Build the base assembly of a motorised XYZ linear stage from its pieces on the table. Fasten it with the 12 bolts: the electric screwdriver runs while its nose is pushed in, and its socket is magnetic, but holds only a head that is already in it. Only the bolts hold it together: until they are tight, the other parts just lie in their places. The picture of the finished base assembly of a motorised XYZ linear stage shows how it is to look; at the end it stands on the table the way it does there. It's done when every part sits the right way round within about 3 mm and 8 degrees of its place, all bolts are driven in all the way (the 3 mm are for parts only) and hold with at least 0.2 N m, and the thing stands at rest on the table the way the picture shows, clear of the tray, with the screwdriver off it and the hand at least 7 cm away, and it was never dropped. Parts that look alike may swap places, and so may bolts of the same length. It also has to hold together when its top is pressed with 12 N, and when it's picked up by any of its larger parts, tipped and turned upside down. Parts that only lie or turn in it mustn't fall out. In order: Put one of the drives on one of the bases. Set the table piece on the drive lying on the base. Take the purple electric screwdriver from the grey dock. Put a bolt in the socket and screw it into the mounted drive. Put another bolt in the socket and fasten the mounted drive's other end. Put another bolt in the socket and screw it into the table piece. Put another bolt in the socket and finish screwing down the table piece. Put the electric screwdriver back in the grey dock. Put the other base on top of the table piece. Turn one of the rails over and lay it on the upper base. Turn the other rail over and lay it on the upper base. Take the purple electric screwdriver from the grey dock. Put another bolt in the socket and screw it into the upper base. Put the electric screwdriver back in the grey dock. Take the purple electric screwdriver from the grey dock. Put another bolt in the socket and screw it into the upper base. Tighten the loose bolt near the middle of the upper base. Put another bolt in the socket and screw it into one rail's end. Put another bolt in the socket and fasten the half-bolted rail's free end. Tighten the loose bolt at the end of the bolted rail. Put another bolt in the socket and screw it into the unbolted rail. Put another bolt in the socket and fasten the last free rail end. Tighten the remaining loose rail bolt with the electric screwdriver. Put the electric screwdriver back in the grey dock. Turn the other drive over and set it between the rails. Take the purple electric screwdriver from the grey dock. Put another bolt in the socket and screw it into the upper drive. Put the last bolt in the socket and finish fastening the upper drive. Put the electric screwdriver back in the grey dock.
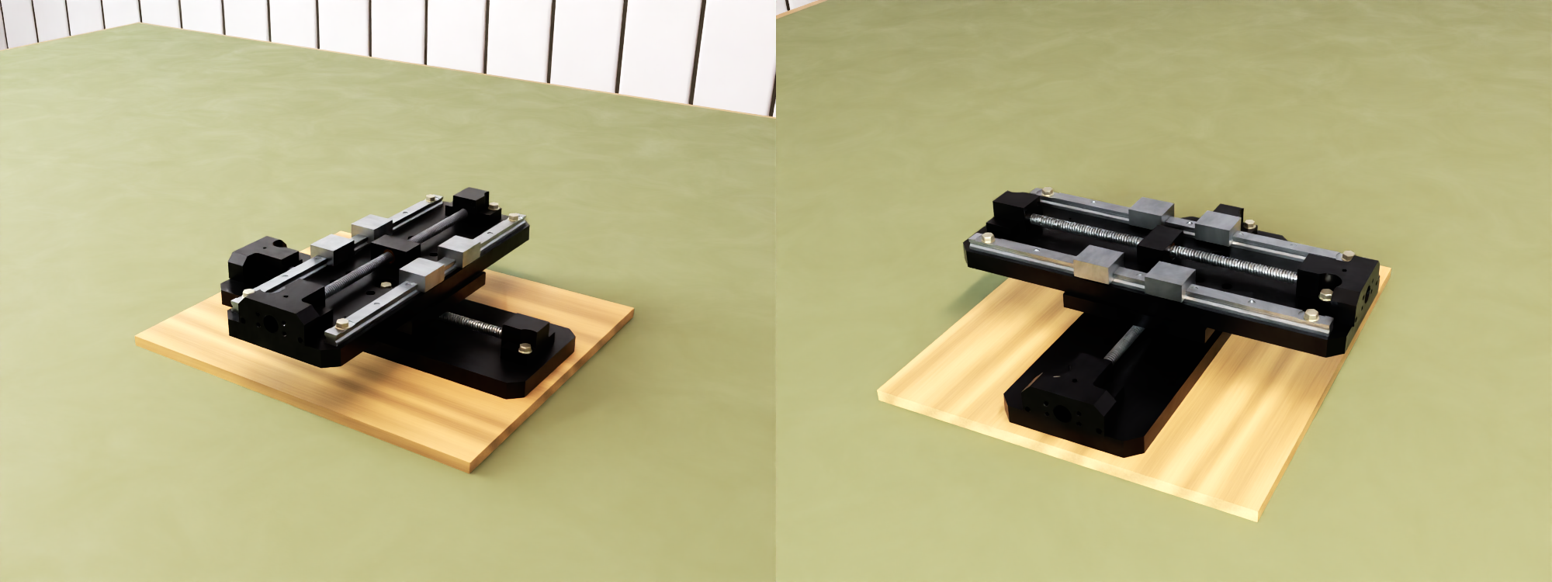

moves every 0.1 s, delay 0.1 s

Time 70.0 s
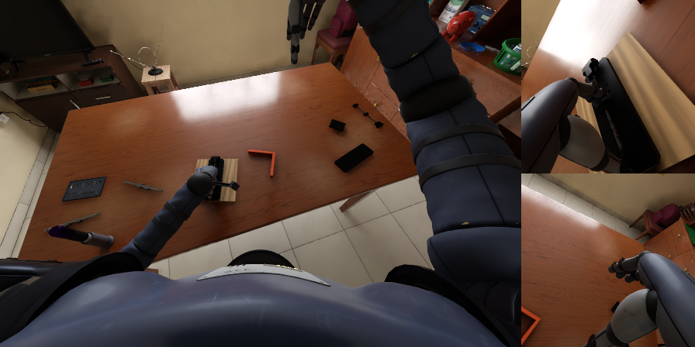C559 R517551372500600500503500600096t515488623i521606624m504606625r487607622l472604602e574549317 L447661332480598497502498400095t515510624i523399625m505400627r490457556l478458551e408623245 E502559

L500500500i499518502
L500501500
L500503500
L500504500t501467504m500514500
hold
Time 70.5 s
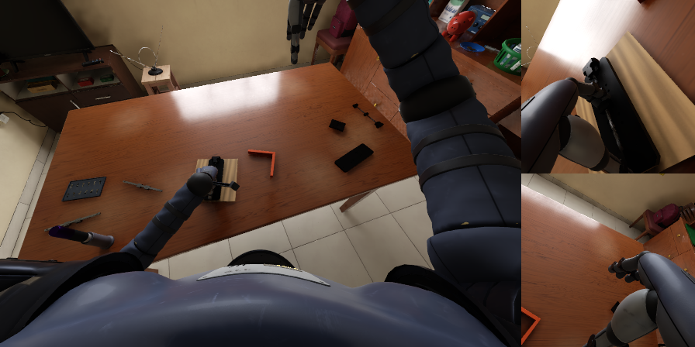C559 R517551372500600500503500600096t515488623i521606624m504606625r487607622l472604602e574549317 L447662332480598498502498400095t514510624i524400625m506400627r490457556l478458551e408623245 E502559

L499501500
L498501500
L499501501
hold
L501503501t502465502i499516501m500512499
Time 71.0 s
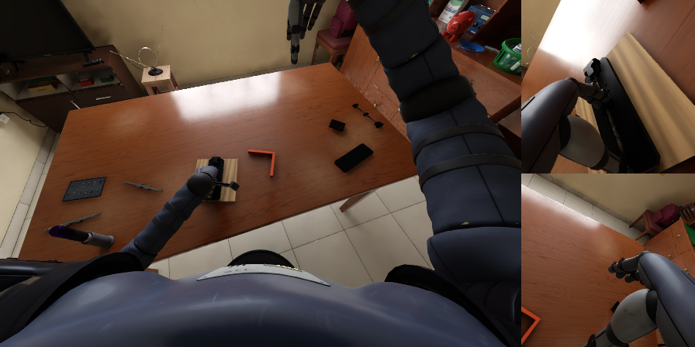C559 R517551372500600500503500600096t515488623i521606624m504606625r487607622l472604602e574549317 L446662333480598498502498400089t514507624i524403626m506403627r490457556l478458551e408623245 E502559

L501503501
L501503500
L501502498
L500501498
L499502498t503464501i499519501m501514499
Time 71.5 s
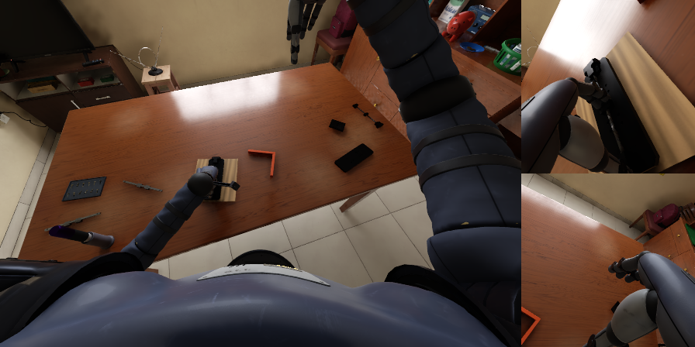C559 R517551372500600500503500600096t515488623i521606624m504606625r487607622l472604602e574549317 L447662333480598498503498400089t513507624i524402625m505403626r490457556l478458551e409623245 E502559

L496508498t503471498i499515500m501511499
L496507502t503479497i499513499m500505499
L497505504t502511498i501492499m500491500r500501502l501501502
L499503505t502515498i501485499m500488500r500502507l501502506
L500501501500500500500t502516498r500502507
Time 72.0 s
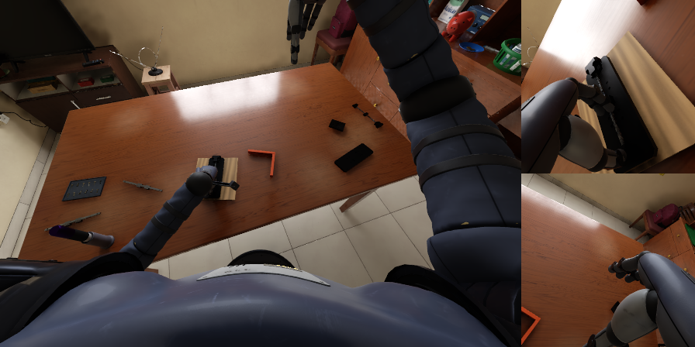C559 R517551372500600500503500600096t515488623i521606624m504606625r487607622l472604602e574549317 L447660332480598498503498400060t513489625i523416626m506413625r490457557l478459552e408623245 E502559

Lt502515498i501487499r500501506l500501505
Li501487499r500501505l500501504
Lt501503500r500501503
Lt500497501l501500502
Li500497500
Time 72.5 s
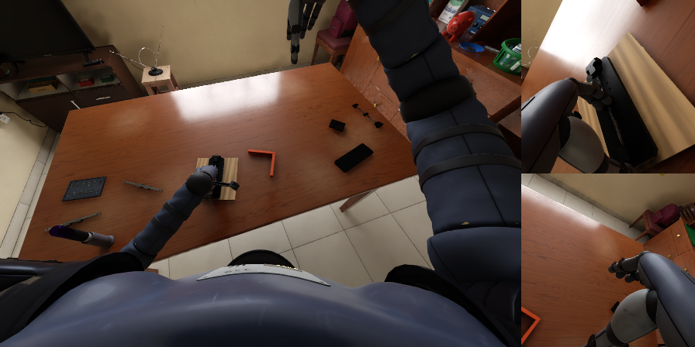C559 R517551372500600500503500600096t515488623i521606624m504606625r487607622l472604602e574549317 L447660332480598498502498400082t515504624i524407625m506406625r490460566l478461559e408623245 E502559

L499502500
L499503500
L498506502i500497500
L497508503
L497507503t500499500
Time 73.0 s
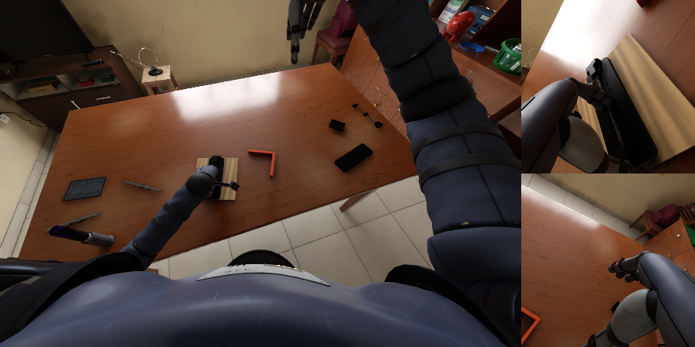C559 R517551372500600500503500600096t515488623i521606624m504606625r487607622l472604602e574549317 L447660332480598499502500400079t515501624i523408626m506406625r490460566l479461560e408623245 E502559

L498505502
hold
Li501500500
L498505500
hold
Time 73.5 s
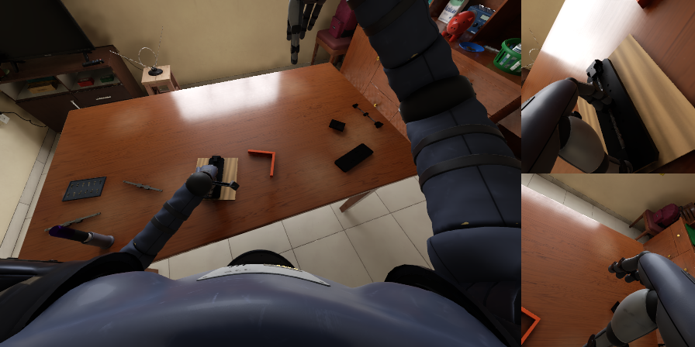C559 R517551372500600500503500600096t515488623i521606624m504606625r487607622l472604602e574549317 L447660333480598499502500400081t515501624i524405625m506406625r490460566l479461560e408623245 E502559

Le507503498
Lt500498500
hold
Li500501500
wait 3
Lt500498501
Lt500499500
Lt500500501
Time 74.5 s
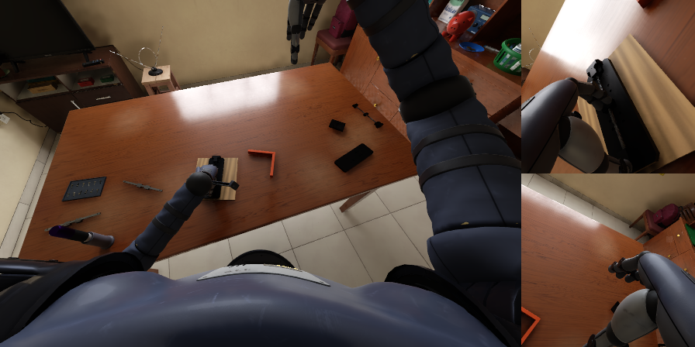C559 R517551372500600500503500600096t515488623i521606624m504606625r487607622l472604602e574549317 L447660333480598499502500400079t515500625i524406625m506406625r490460566l479461560e410624244 E502559

Lt500501500i499501501
hold
hold
Li500502500
Lt501499500
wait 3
Lt500499500
hold
hold
Lt500498500i500503501
hold
Li500503500
hold
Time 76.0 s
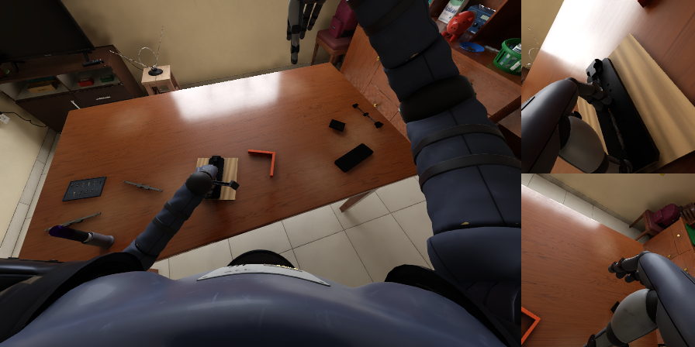C559 R517551372500600500503500600096t515488623i521606624m504606625r487607622l472604602e574549317 L447660333480598499502499400079t515500624i524406625m506406625r490460566l479461560e410624244 E502559

hold
Lt501499500
Lm500500501
hold
hold
hold
hold
Li500504501
Lt500499501
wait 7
Lt501499500
hold
Lm501499501
Li501504501
Lt501499499
Lm500499500
hold
Lt500499500i500503500
hold
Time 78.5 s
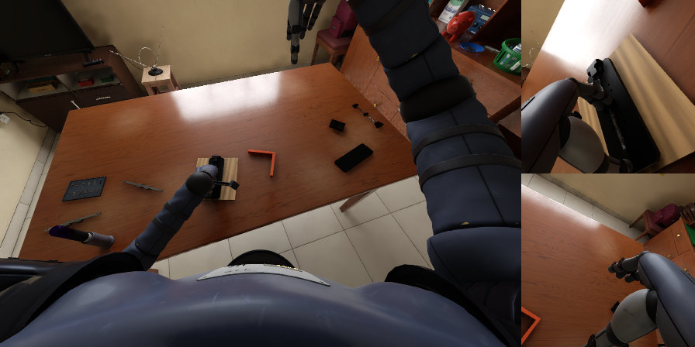C559 R517551372500600500503500600096t515488623i521606624m504606625r487607622l472604602e574549317 L447660333480598499503500400078t516500624i524406626m507406625r490460566l479461560e410624244 E502559

hold
Lt500500501
L500502499t499503501i500501500m500496500
L501495499
L502486499t500507500i499497501m500492500
L502479499t500508499i499493501m500492500
L501477500t500506499i500492500m500495500
L500483500t500505499i500492498m500495500
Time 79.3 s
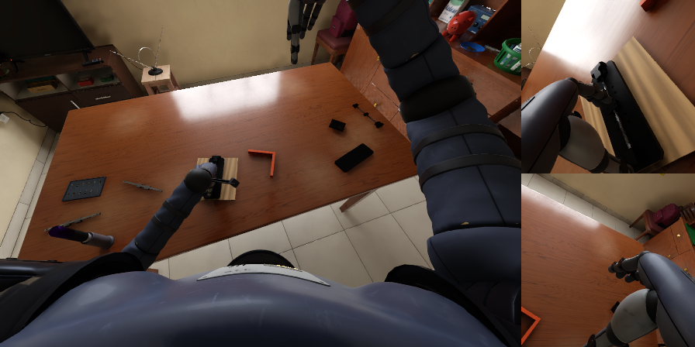C559 R517551372500600500503500600096t515488623i521606624m504606625r487607622l472604602e575549317 L447655332480598498503498400092t515507624i523402626m507398625r490460566l479461560e410624246 E502559

L500490500
hold
hold
hold
hold
hold
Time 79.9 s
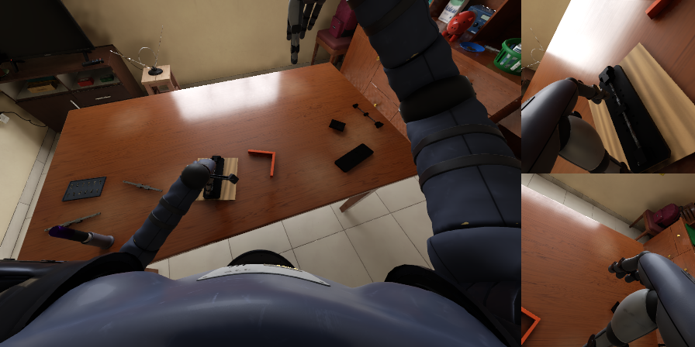C559 R517551372500600500503500600096t515488623i521606624m504606625r487607622l472604602e574549317 L447650332480598497503498400096t515512623i523396625m507394626r490460566l479461560e410624247 E502559

hold
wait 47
R502506502501498500500
R506524508503492500500
R511542513504487501500
R513550515505485501500
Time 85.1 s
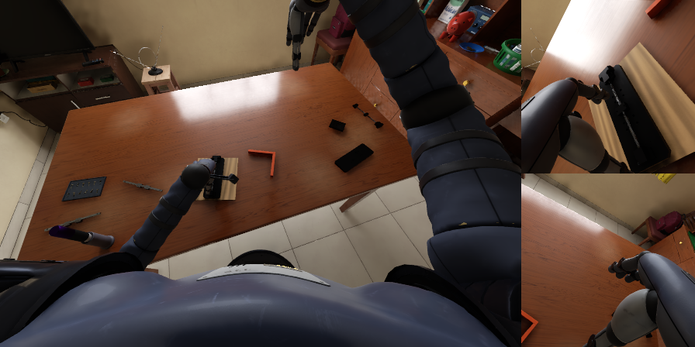C559 R518555374500600502498498600096t515488623i521606624m504606625r487607622l472604602e577553316 L447650332480598497503498400096t515512623i523396625m507394626r490460566l479461560e411624248 E502559

R513550513505484501500
R510551508505484501500
R509551503506484502500
R509550499506483502500
R510549496505483503500e525527474
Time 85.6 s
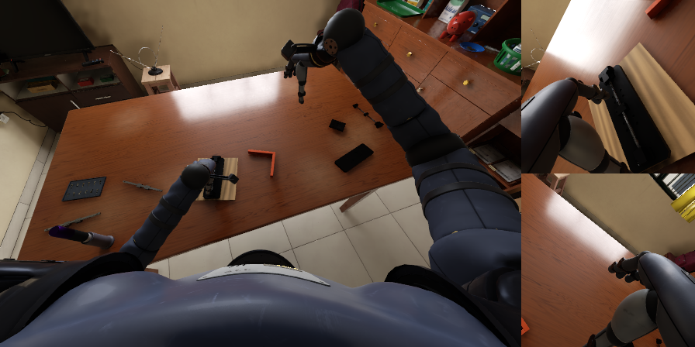C559 R524585380496599512466487593096t515488623i521606624m504606625r487607622l472604602e590573307 L447650332480598497503498400096t515512623i523396625m507394626r490460566l479461560e411624247 E502559

R510550493505484503500
R509551490505484503500
R507550486505484503500
R505548483504484504500
R503547479504485504500
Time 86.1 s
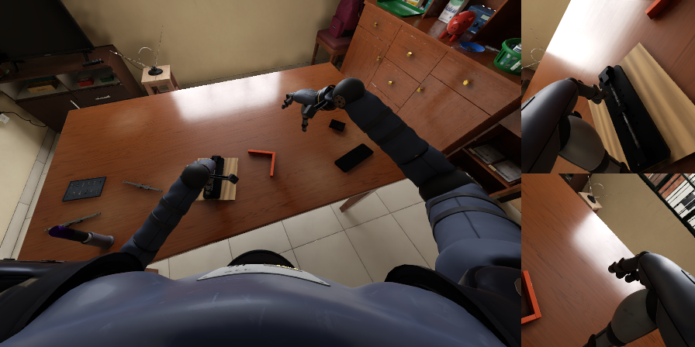C559 R528612375487597518440477577096t515488623i521606624m504606625r487607622l472604602e602587292 L447650332480598497503498400096t515512623i523396625m507394626r490460566l479461560e410624247 E502559

R503546476504486504500
R502546472503486503500
R501543471503486503500
R501538473502488503500
R501531478502490503500
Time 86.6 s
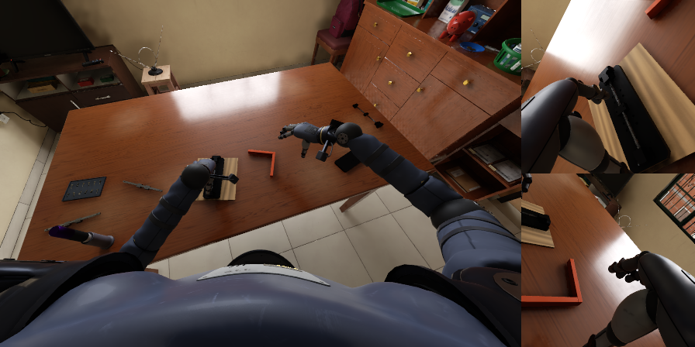C559 R529636361476595519424469557096t515488623i521606624m504606625r487607622l472604602e609595278 L447650332480598497503498400096t515512623i523396625m507394626r490460566l479461560e410624247 E502559

R500520485501493502500
R500512491501496501500
hold
hold
hold
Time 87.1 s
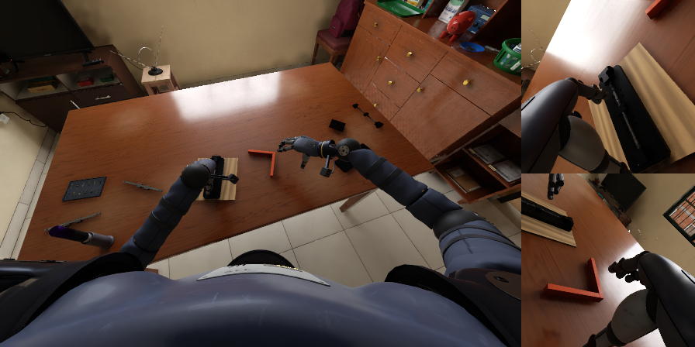C559 R529644355471594519420466549096t515488623i521606624m504606625r487607622l472604602e610598273 L447650332480598497503498400096t515512623i523396625m507394626r490460566l479461560e410624247 E502559

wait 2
R500500499
hold
B504500501
R499500501500499500500 L499500500 B515500504
R496501503 L496500500500499500500 B529500511
R491502506499498500500 L492501500499498500500 B541501521
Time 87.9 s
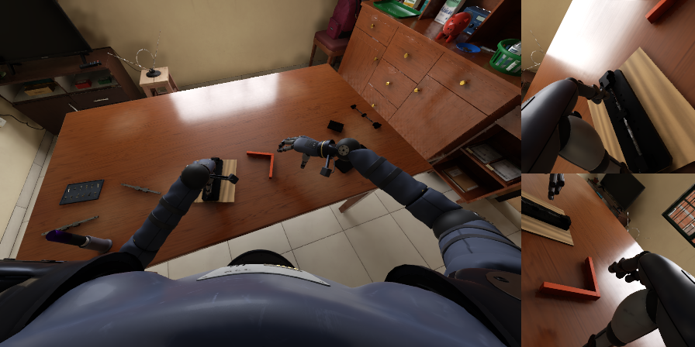C559 R529643356471594519420466548096t515488623i521606624m504606625r487607622l472604602e610598273 L447650333480598498503499400096t515512623i523396625m507394626r490460566l479461560e410624248 E502559

R484502507499497500500 L488503499499497500500 B551502526
R485501505499497500500 L488502497500497500500 B558503526
R491500502500498500500 L492500497500498500500 B562503526
B563503524
R501500500 L501500500 B560503522
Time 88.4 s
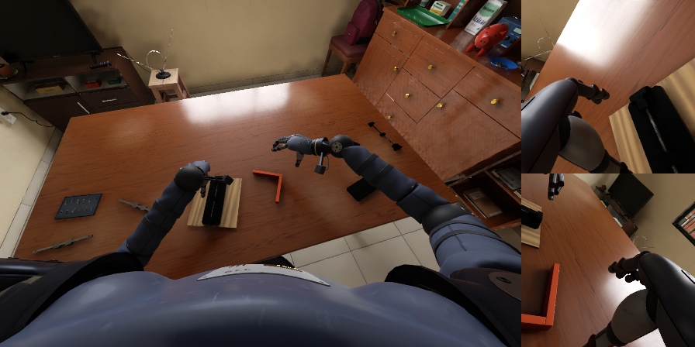C559 R523643356471594517418466546096t515488623i521606624m504606625r487607622l472604602e606599276 L443650330480598497507498400096t515512623i523396625m507394626r490460566l479461560e408623244 E502559

R503500500500501500500 L502500501 B554503519
R504500498 L503500501500501500500 B545503515
R506499496500502500500 L505499501500502500500 B534502510
R508498495500502500500 L507498501500502500500 B521502504
R510498495501502500500 L509498501501502500500 B508502502
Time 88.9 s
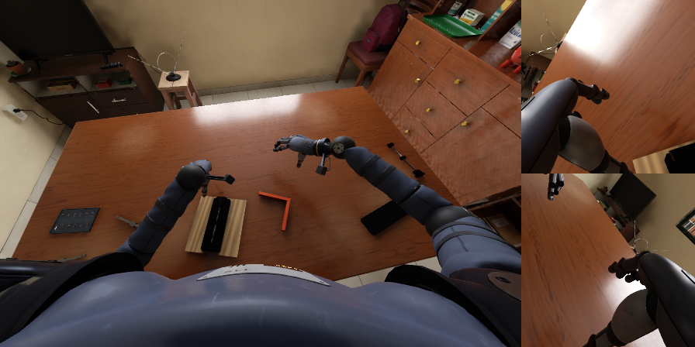C559 R525644355471594517419466548096t515488623i521606624m504606625r487607622l472604602e607599273 L444650331480598496505497400096t515512623i523396625m507394626r490460566l479461560e409623243 E502559

R505498496 L505499499 B500502512
R492498499500498500500 L493499494500499500500 B499502530
R475499504500495500500e486502516 L479500490500495500500 B500502548
R467501508500494499500 L473501490500494500500 B500502556
R474501506500495499500 L479501492500495500500 B500502554
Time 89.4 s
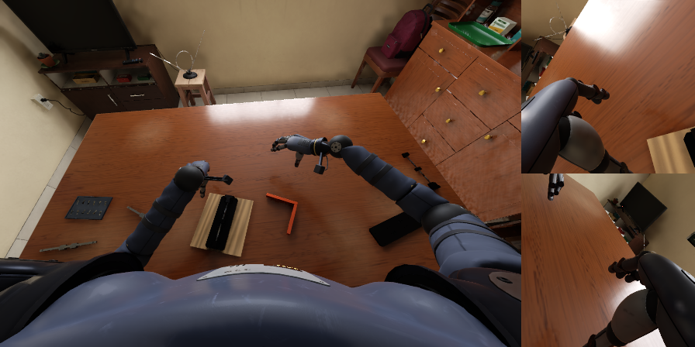C559 R521644356470594517417466544096t515488623i521606624m504606625r487607622l472604602e607599275 L441650329480598496508498400096t515512623i523396625m507394626r490460566l479461560e408623246 E502559

R491499500500498500500 B500502544
R510498496500502500500 L508498501500501500500 B499502527
R526499495500505500500 L521499509500505500500
R532501495500506501500 L526500513500507500500
R526501496500505501500 L521500511500506500500
